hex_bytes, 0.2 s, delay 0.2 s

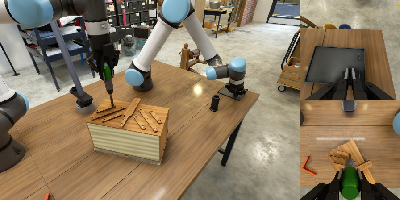R -176 283 602, 1 100 0, 70 0 72, 31. L 525 588 905, 33 87 37, 74 0 -67, 6. Camera 619, -1 57 82, 100 3 0

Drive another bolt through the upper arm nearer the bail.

800800800800800800C0580F8017E7800800800FF6
